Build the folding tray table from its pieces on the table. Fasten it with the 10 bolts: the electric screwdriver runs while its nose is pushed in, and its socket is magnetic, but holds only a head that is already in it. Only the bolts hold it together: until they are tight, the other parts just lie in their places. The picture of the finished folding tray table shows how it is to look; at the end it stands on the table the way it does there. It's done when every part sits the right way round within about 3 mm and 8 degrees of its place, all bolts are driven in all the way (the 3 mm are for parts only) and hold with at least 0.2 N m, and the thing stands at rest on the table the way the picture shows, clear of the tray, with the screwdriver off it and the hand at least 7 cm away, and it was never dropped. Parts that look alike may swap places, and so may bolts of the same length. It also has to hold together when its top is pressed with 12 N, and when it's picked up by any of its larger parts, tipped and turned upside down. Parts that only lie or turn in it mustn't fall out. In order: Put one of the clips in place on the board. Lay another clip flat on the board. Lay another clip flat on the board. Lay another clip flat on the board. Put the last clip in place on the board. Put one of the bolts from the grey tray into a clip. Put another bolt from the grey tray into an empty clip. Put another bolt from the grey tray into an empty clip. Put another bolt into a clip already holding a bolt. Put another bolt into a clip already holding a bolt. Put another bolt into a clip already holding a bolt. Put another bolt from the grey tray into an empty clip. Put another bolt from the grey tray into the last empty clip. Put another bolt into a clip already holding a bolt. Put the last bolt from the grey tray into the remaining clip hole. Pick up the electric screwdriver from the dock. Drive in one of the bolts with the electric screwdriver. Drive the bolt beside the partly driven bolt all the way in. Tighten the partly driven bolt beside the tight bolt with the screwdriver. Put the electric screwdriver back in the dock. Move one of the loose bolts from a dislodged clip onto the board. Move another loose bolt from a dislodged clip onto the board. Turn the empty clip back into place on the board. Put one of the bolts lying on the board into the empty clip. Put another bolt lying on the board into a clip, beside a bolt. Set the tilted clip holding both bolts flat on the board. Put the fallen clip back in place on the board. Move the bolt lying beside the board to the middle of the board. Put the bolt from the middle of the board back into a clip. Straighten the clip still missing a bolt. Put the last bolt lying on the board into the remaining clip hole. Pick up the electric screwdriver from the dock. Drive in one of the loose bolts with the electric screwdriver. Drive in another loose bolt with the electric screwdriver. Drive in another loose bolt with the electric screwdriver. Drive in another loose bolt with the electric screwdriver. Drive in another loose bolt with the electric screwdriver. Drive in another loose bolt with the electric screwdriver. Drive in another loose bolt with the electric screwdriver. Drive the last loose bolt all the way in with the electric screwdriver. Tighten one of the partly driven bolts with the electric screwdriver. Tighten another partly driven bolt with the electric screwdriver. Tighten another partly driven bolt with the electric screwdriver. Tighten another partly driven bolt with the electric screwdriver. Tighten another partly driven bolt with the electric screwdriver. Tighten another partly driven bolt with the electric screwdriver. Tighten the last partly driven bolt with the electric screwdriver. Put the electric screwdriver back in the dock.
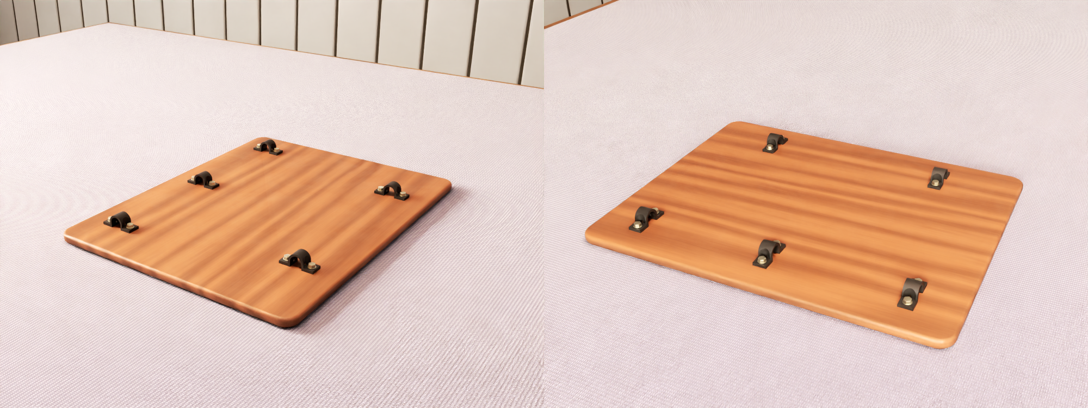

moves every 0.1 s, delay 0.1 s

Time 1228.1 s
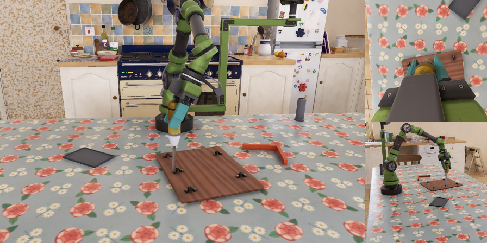C518 R489568449458590484470503595041e503487529

hold
hold
hold
hold
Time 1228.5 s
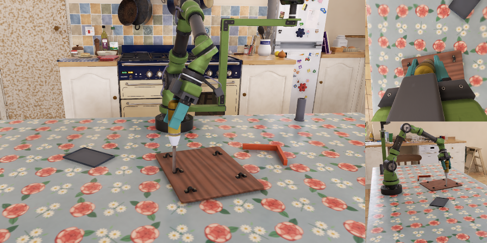C518 R489568449458590484470503595041e503487529

R500502500
R500500500
R500499501
R500499501
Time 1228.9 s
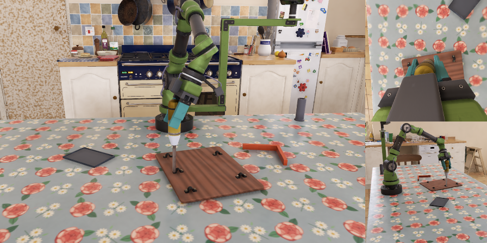C518 R489568449458590484470503595041e503487529

hold
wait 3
Re506501501
hold
hold
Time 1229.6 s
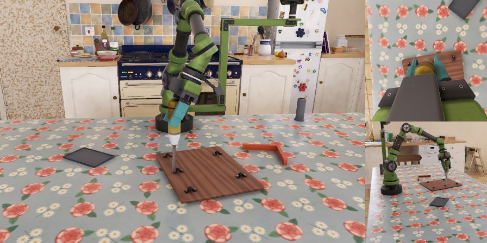C518 R489568449459590484470503595041e504486530

hold
hold
R501500499501500500500
R502500496503500501500
R503500493505500501500
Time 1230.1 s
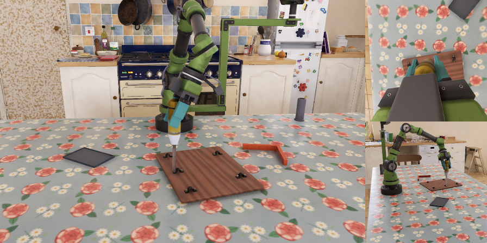C518 R490568449458589484470502595041e505487528

R503501490507500502500
R504501489508500502500
R504501488509500502500
R504502488509500502500
